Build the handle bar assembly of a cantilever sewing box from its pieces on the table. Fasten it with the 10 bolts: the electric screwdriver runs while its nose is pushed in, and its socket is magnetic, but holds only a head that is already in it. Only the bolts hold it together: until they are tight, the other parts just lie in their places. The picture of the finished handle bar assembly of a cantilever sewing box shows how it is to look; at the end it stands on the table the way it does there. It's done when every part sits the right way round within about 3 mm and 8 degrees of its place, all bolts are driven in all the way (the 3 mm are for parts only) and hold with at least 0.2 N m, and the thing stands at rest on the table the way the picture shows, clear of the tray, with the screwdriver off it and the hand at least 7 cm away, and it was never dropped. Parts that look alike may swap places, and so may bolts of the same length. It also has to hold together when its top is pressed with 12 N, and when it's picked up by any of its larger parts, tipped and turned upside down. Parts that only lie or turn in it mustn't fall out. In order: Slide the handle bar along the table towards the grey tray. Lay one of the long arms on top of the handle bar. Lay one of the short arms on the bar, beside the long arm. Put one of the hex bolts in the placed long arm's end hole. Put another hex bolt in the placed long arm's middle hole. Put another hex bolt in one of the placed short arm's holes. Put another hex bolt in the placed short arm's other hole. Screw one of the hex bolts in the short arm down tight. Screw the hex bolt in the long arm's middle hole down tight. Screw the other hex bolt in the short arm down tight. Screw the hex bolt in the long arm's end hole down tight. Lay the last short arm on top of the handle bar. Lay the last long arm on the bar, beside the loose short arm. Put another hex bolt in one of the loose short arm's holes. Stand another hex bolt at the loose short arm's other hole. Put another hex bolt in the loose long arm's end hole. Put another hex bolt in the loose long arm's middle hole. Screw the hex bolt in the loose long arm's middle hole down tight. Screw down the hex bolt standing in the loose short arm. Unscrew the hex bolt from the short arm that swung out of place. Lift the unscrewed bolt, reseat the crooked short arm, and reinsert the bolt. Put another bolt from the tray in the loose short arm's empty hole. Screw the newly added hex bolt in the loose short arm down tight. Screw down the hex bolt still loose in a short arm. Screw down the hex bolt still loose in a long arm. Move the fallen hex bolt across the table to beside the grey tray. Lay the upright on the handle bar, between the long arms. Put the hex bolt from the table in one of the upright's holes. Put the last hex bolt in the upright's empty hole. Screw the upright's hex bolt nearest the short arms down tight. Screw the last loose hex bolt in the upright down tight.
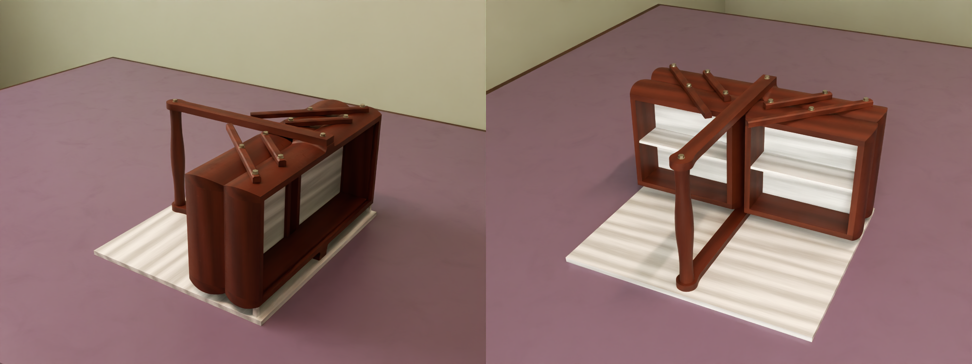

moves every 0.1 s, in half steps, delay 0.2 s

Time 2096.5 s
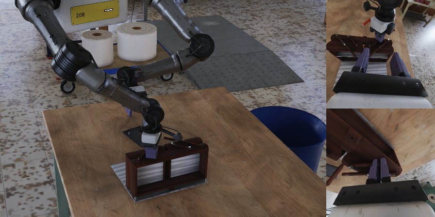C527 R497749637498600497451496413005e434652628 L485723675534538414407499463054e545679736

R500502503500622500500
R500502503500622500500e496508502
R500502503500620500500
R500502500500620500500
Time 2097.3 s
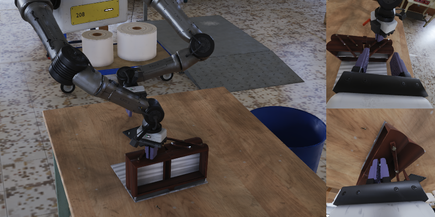C527 R498749640498600503426496567005e431656628 L485723675534538414407499463054e545679736

R497502500500620500500
R499502502500620500500
R497502503501620498500e492514503
R497502503501620498500
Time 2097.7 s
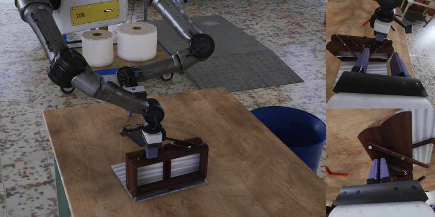C527 R500749640501600504496496600005e429659628 L485723675534538414407499463054e546679736

R500502503500620500500
R500502503502618501500e492516503
R502502501501620498500
R502502501501620498500
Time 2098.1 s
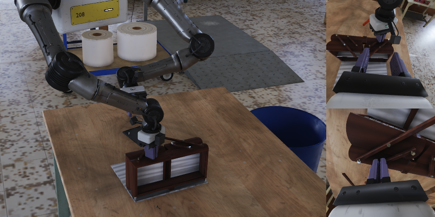C527 R500749639503600502575496566005e427662629 L485723675534538414407499463054e545679736

R499502502500620500500e491518508
R500502500500620500500
R500502500500620500500e491518508
R498502499500620500500
